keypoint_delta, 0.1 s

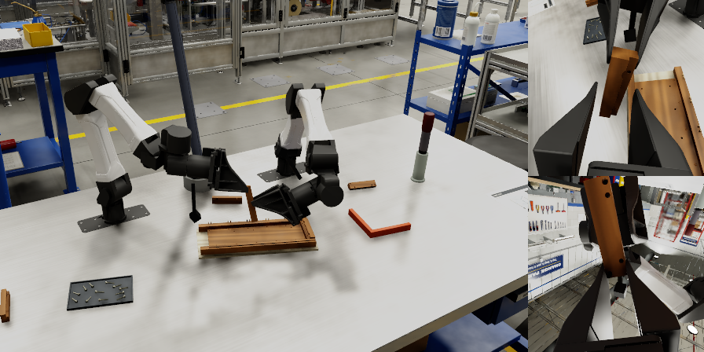R -35 682 1190, 99 11 2, -6 37 93, 21. L -5 711 1181, -89 39 -25, -9 39 92, 40. Camera 873, 1 48 88, 100 -2 0

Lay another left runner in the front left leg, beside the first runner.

R500500500499504510500497492 L499501499501494485498507516
